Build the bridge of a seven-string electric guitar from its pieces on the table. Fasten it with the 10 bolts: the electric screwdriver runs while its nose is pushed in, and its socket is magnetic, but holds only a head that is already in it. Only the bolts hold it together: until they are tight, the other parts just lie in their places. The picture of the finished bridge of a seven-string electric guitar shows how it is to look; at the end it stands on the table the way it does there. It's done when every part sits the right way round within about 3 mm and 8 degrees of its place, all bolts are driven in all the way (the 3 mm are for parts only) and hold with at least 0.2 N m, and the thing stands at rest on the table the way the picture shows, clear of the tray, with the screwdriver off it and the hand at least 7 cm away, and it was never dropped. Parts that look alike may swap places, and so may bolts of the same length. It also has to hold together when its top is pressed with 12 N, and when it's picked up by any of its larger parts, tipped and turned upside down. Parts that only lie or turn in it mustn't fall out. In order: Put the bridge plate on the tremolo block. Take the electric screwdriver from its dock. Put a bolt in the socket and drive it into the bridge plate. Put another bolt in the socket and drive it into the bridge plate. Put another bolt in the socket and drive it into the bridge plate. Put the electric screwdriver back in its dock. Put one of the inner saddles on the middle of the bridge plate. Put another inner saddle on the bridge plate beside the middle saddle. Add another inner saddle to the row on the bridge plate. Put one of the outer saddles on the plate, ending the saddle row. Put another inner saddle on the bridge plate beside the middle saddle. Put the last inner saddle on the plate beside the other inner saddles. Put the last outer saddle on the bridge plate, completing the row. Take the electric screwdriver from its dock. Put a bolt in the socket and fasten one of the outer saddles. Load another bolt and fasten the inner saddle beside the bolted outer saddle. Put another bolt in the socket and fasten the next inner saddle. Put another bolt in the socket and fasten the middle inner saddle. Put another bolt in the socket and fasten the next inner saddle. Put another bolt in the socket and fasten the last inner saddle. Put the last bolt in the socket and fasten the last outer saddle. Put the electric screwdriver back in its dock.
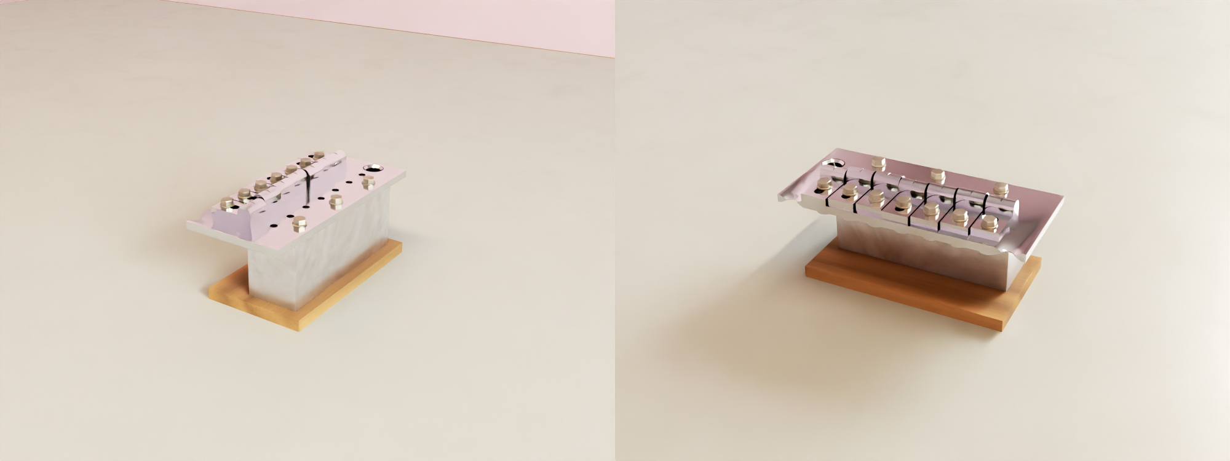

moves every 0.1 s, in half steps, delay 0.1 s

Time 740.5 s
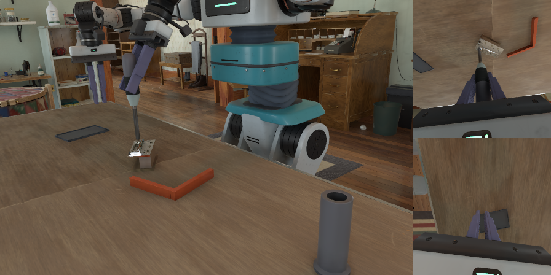C518 R416557517501600500409501458013e425494591 L451540458459586470557499418034e524478419

hold
hold
hold
hold
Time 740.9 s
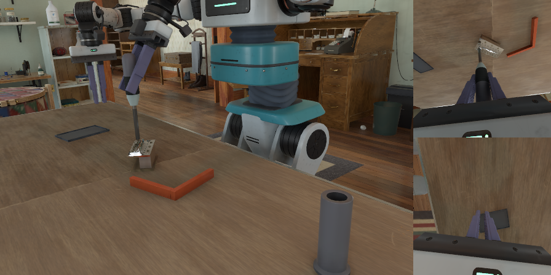C518 R416557517501600500409501458013e425494591 L451540458459586470557499418034e524478419

hold
hold
hold
hold
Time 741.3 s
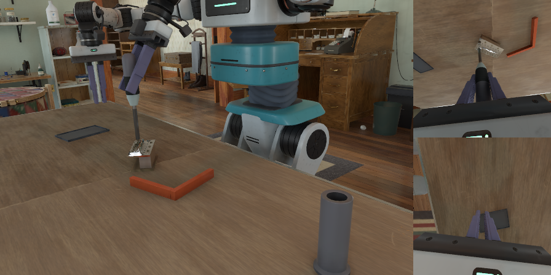C518 R416557517501600500409501458013e425494591 L451540458459586470557499418034e524478419

hold
hold
hold
hold
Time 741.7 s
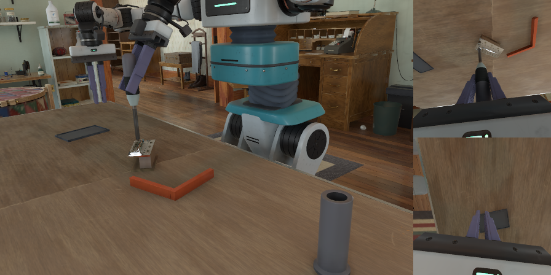C518 R416557517501600500409501458013e425494591 L451540458459586470557499418034e524478419

hold
hold
hold
hold
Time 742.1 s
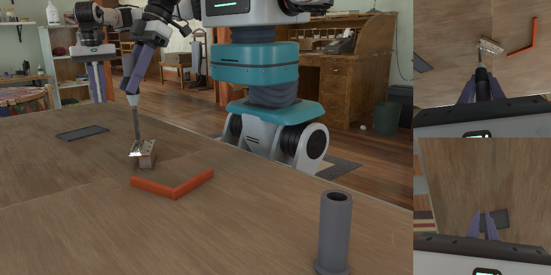C518 R416557517501600500409501458013e425494591 L451540458459586471557499418034e524478419

hold
hold
hold
hold
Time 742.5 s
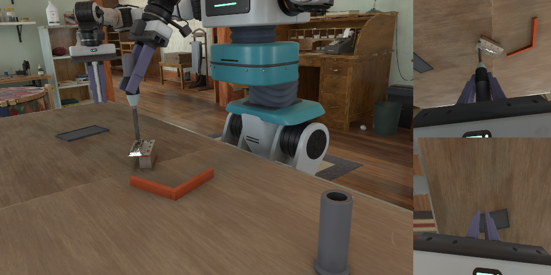C518 R416557517501600500409501458013e425494591 L451540458459586470557499418034e524478419

hold
hold
hold
hold
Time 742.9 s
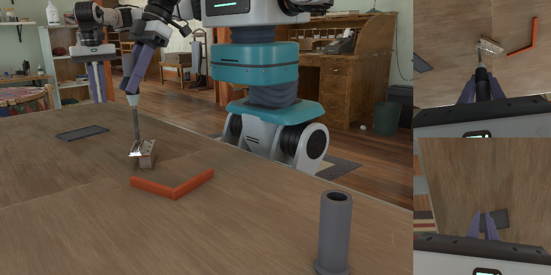C518 R416557517501600500409501458013e425494591 L451540458459586470557499418034e524478419

hold
hold
hold
hold
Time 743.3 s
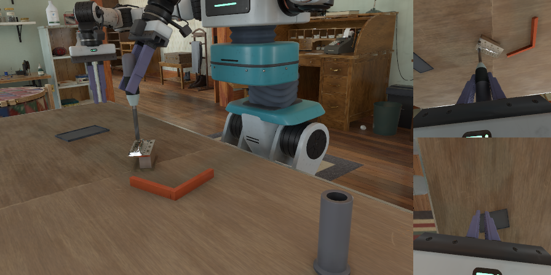C518 R416557517501600500409501458013e425494591 L451540458459586470557499418034e524478419

hold
hold
hold
hold
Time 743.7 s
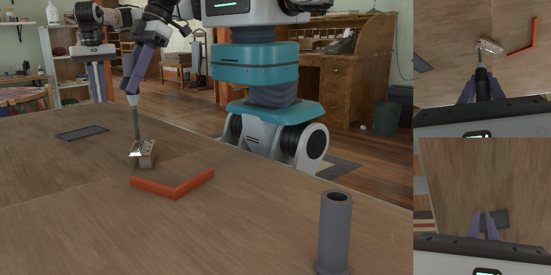C518 R416557517501600500409501458013e425494591 L451540458459586470557499418034e524478419

hold
hold
hold
hold
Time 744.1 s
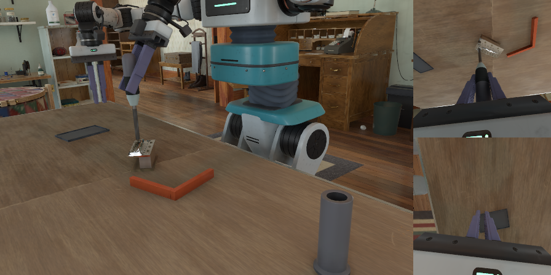C518 R416557517501600500409501458013e425494591 L451540458459586470557499418034e524478419

hold
L502518499
L503514501
L502510499
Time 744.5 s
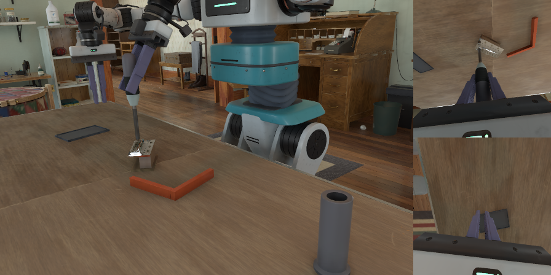C518 R416557517501600500409501458013e425494591 L451540458459586470557499418034e524478419

L502504499
L503500498
L503498498
R500500500 L502498499
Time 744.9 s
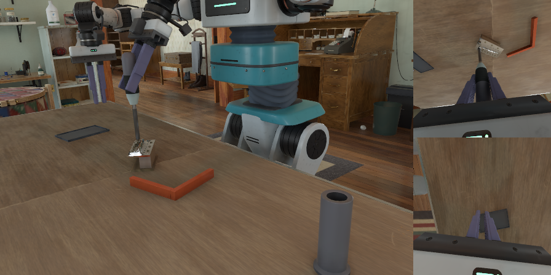C518 R416557517501600500409501458013e425494591 L451539458459586471557500418034e525478418

L502498499
L502498499
L502500499
L500504500
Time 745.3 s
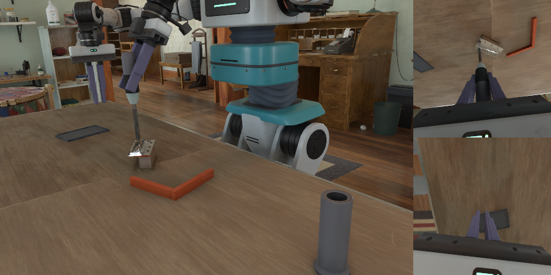C518 R416557517501600500409501458013e425494591 L451539458459587471557499418034e525478418

L502508499
L503512501
L503516501
L503518501
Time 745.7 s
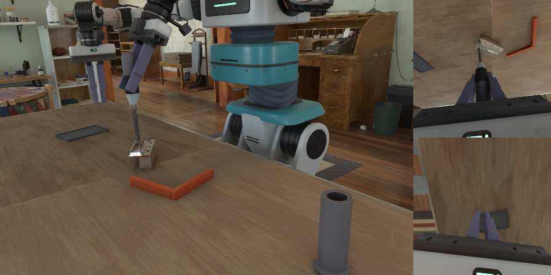C518 R416557517501600500409501458013e425494591 L451539458459587471557500418034e525478418

L503520501
L503520501
L502522499
L502524499
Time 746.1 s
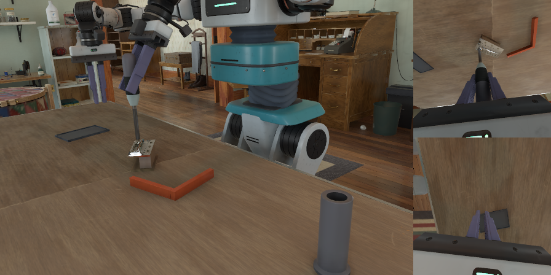C518 R417557517501600500409501458013e425494591 L451540458459586470557499418034e524479419

hold
hold
hold
hold
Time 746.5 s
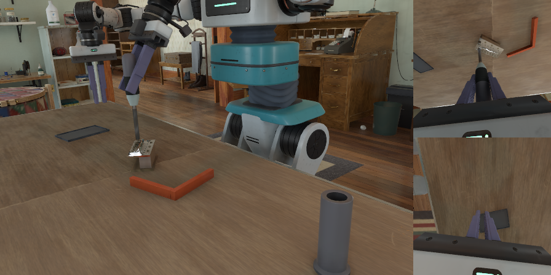C518 R417557517501600500409501458013e425494591 L451540458459586470557499418034e524479419

hold
hold
hold
hold
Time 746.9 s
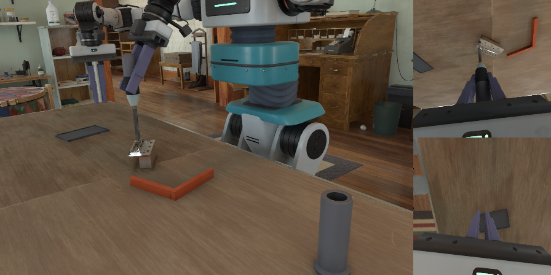C518 R417557517501600500409501458013e425494591 L451540458459586470557499418034e524479419

hold
hold
hold
hold
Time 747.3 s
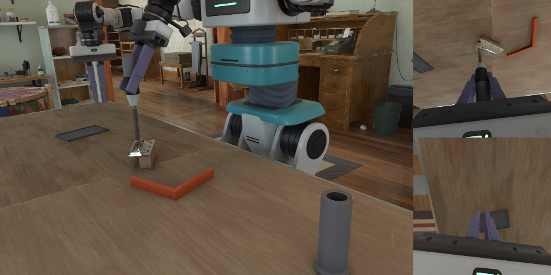C518 R417557517501600500409501458013e425494591 L451540458459586470557499418034e524479419

hold
hold
hold
hold
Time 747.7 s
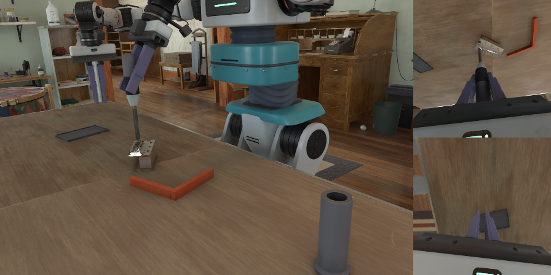C518 R417557517501600500409501458013e425494591 L451540458459586470557499418034e524479419

hold
hold
hold
hold
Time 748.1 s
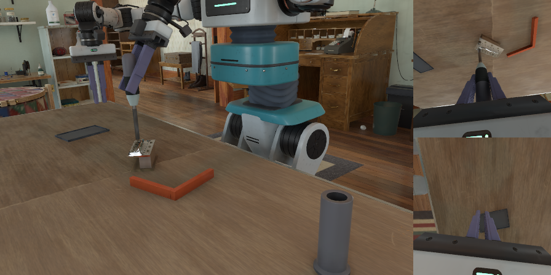C518 R417557517501600500409501458013e425494591 L451540458459586470557499418034e524479419

hold
hold
hold
hold
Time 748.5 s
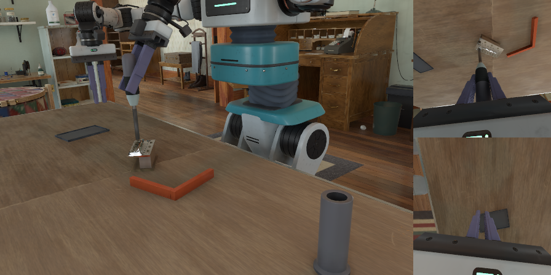C518 R417557517501600500409501458013e425494591 L451540458459586470557499418034e524479419

hold
hold
hold
hold
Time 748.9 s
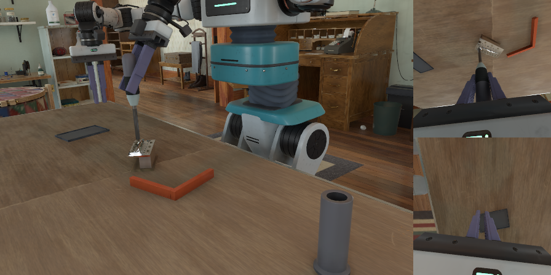C518 R417557517501600500409501458013e425494591 L451540458459586470557499418034e524479419

hold
hold
hold
hold
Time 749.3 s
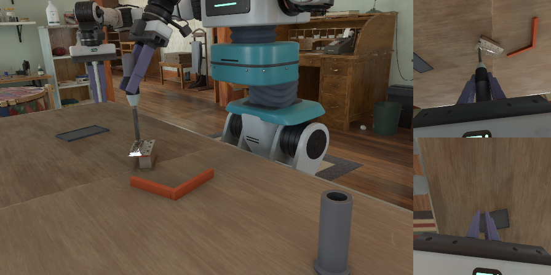C518 R417557517501600500409501458013e425494591 L451540458459586470557499418034e524479419

hold
hold
hold
hold
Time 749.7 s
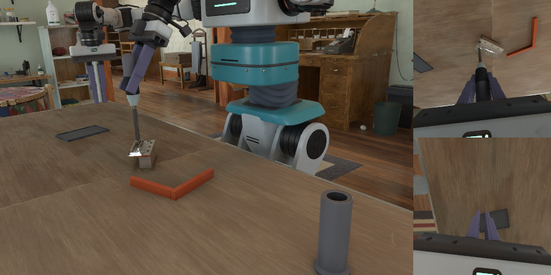C518 R417557517501600500409501458013e425494591 L451540458459586470557499418034e524479419

hold
hold
hold
hold
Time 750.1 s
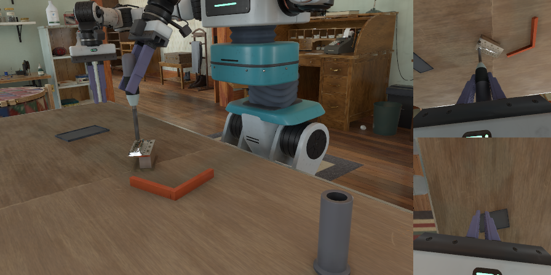C518 R417557517501600500409501458013e425494591 L451540458459586470557499418034e524479419

hold
hold
hold
hold
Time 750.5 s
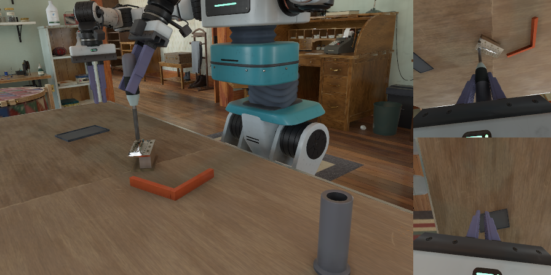C518 R417557517501600500409501458013e425494591 L451540458459586470557499418034e524479419

hold
hold
hold
hold
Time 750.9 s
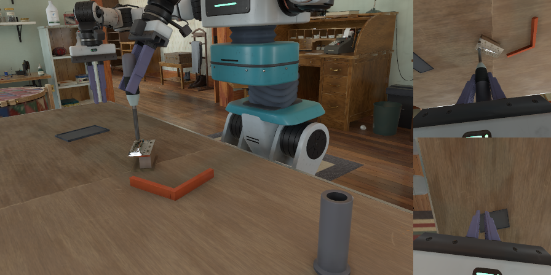C518 R417557517501600500409501458013e425494591 L451540458459586470557499418034e524479419

hold
hold
hold
hold
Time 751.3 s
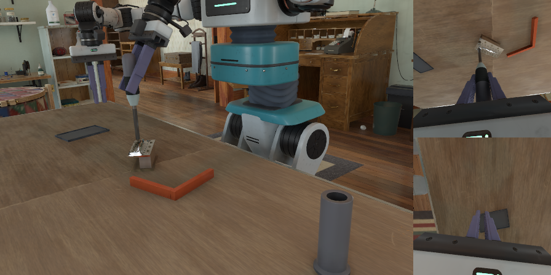C518 R417557517501600500409501458013e425494591 L451540458459586470557499418034e524479419

hold
hold
hold
hold
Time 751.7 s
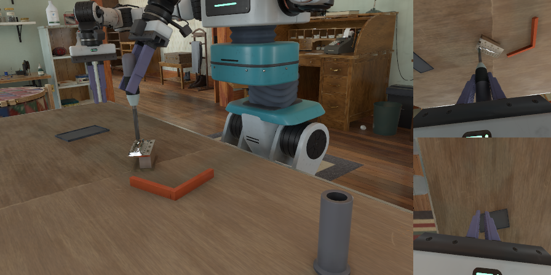C518 R417557517501600500409501458013e425494591 L451540458459586470557499418034e524479419

hold
hold
hold
L502522499
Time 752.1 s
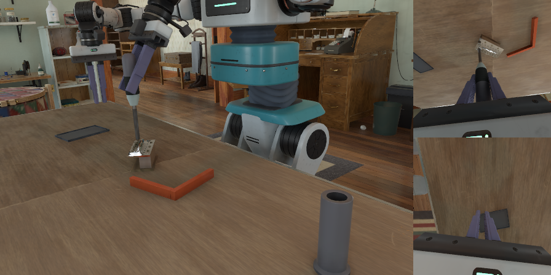C518 R417557517501600500409501458013e425494591 L451540458459586470557499418034e524479419

L502518499
L503514501
L504508502
L503502501
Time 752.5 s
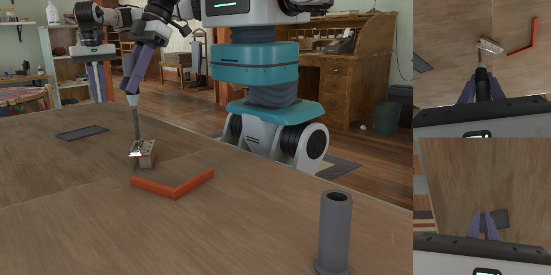C518 R416557517501600500409501458013e425494591 L451540458459586470557499418034e524479419

L503496501
L503496501
L502494499
Le499490503
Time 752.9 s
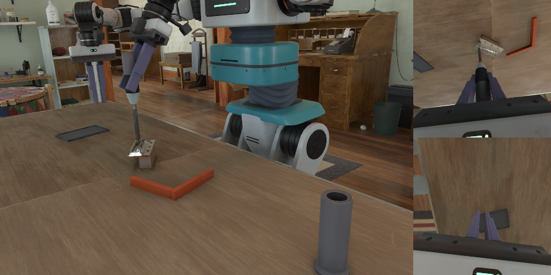C518 R416557517501600500409501458013e425494591 L451539458459586471557499418034e525478418

hold
L501500502
L501502502
L501506502
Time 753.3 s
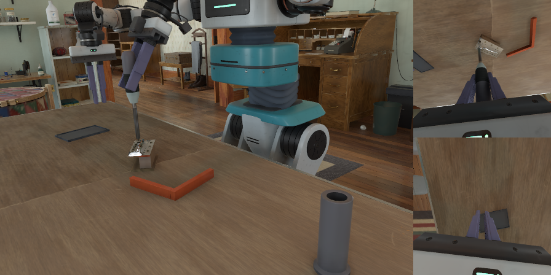C518 R416557517501600500409501458013e425494591 L451538458459587471557499418034e525477419

L503508501
L503510501
L503514501
L502516499
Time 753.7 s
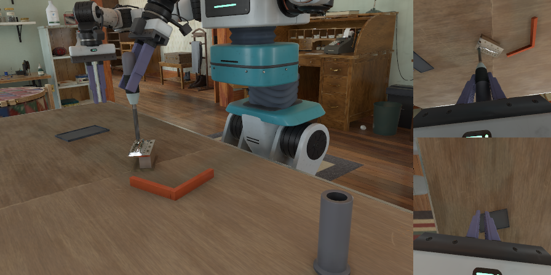C518 R416557517501600500409501458013e425494591 L451539458459586471557499418034e525478419

L502518499
L502518499
L503520498
hold
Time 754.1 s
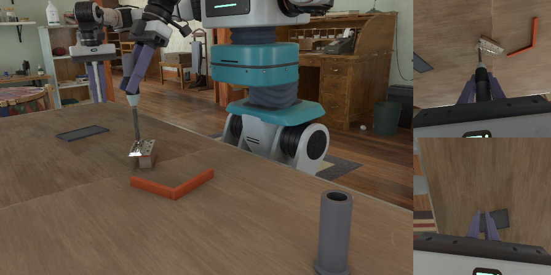C518 R416557517501600500409501458013e425494591 L451540458459586470557499418034e525478419

hold
L502520499
hold
hold
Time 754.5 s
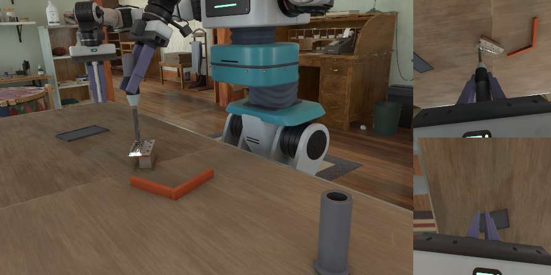C518 R417557517501600500409501458013e425494591 L451540458459586471557499418034e524478419

hold
hold
hold
hold
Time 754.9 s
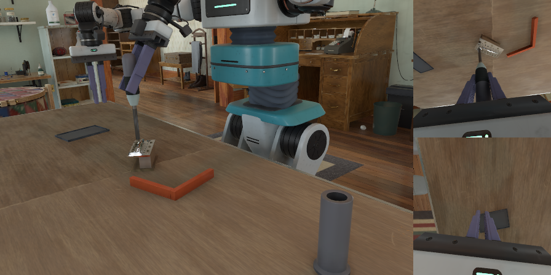C518 R417557517501600500409501458013e425494591 L451540458459586470557499418034e524478419

hold
hold
hold
hold
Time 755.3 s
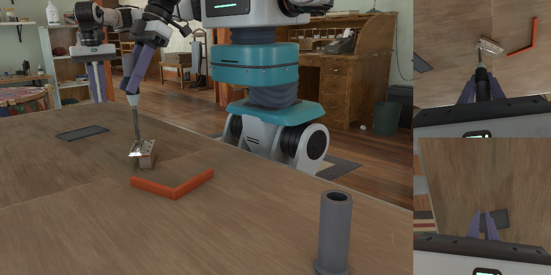C518 R417557517501600500409501458013e425494591 L451540458459586470557499418034e524478419

hold
hold
hold
hold
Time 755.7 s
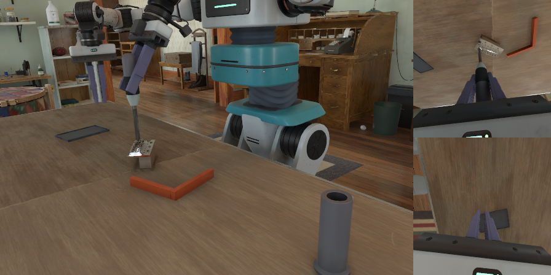C518 R416557517501600500409501458013e425494591 L451540458459586470557499418034e524478419

hold
hold
hold
hold
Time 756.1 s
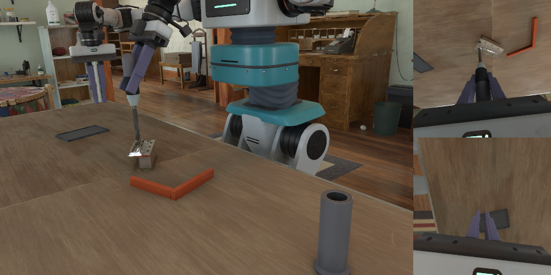C518 R416557517501600500409501458013e425494591 L451540458459586470557499418034e525478419

hold
hold
hold
hold
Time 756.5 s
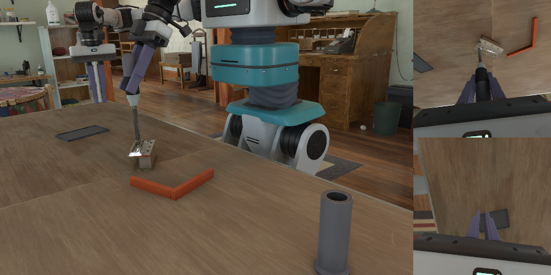C518 R416557517501600500409501458013e425494591 L451540458459586470557499418034e524478419

hold
hold
hold
hold
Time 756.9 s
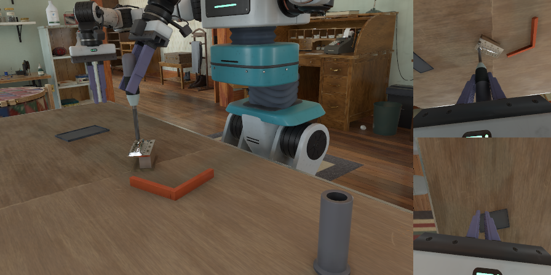C518 R416557517501600500409501458013e425494591 L451540458459586470557499418034e525478419

hold
hold
hold
hold
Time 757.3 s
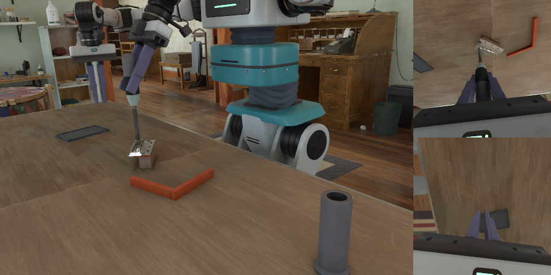C518 R416557517501600500409501458013e425494591 L451540458459586470557499418034e525478419

hold
hold
hold
hold
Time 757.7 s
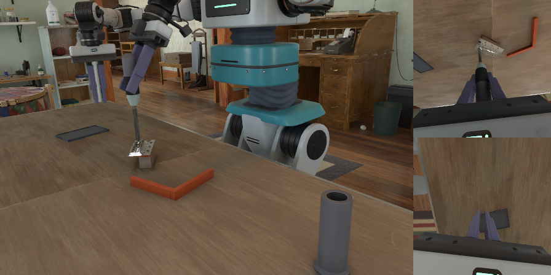C518 R416557517501600500409501458013e425494591 L451540458459586470557499418034e525478419

hold
hold
hold
hold
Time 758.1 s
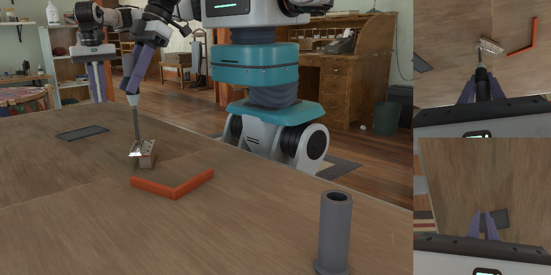C518 R416557517501600500409501458013e425494591 L451540458459586470557499418034e524478419

hold
hold
hold
hold
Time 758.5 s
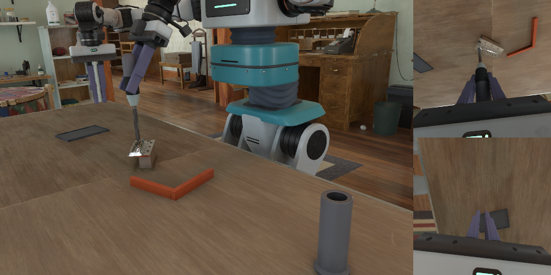C518 R416557517501600500409501458013e425494591 L451540458459586470557499418034e524478419

hold
hold
hold
hold
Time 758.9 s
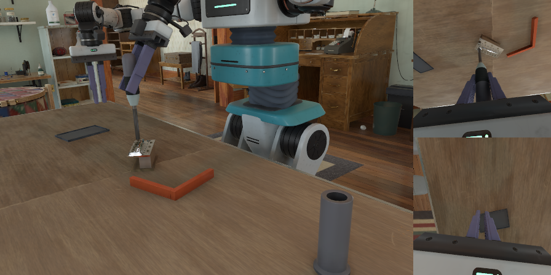C518 R417557517501600500409501458013e425494591 L451540458459586470557499418034e525478419

hold
hold
hold
hold
